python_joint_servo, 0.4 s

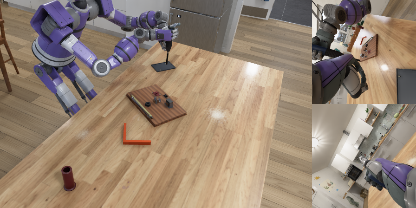R joints 78 -3 -55 94 -21 -45 142, 593 223 1110, 38 92 8, 92 -38 4, 0, tips 66 95 80, 22 38 78, 5 36 76, -11 34 74. L joints 46 51 3 106 85 -76 -75, 520 302 916, 51 1 -86, -15 99 -8, 0, tips 18 -39 106, 19 -51 108, 7 -45 63, -11 -43 56. Torso joints 382. Base. Camera 1054 -1205 1717, -28 74 -62, 91 41 8
right.servo_j([1.365, -0.048, -0.965, 1.644, -0.361, -0.785, 2.485])
right.gripper.move(0.000)
right.move_thumb(0.066, 0.095, 0.080)
right.move_index(0.022, 0.038, 0.078)
right.move_middle(0.005, 0.036, 0.076)
right.move_ring(-0.011, 0.034, 0.074)
left.servo_j([0.795, 0.894, 0.049, 1.847, 1.486, -1.319, -1.313])
left.gripper.move(0.000)
left.move_thumb(0.018, -0.039, 0.106)
left.move_index(0.019, -0.051, 0.108)
left.move_middle(0.007, -0.045, 0.063)
left.move_ring(-0.011, -0.043, 0.056)
torso.move(0.382)
base.move(0.000, 0.000, 0.000)

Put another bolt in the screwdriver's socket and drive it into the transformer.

right.servo_j([1.476, -0.093, -1.104, 1.560, -0.388, -0.828, 2.642])
right.move_thumb(0.064, 0.095, 0.080)
right.move_index(0.022, 0.040, 0.071)
right.move_middle(0.006, 0.038, 0.069)
right.move_ring(-0.011, 0.035, 0.069)
left.servo_j([0.888, 0.918, 0.042, 1.893, 1.601, -1.403, -1.604])
left.move_thumb(0.018, -0.043, 0.104)
left.move_index(0.020, -0.047, 0.106)
left.move_ring(-0.011, -0.043, 0.055)
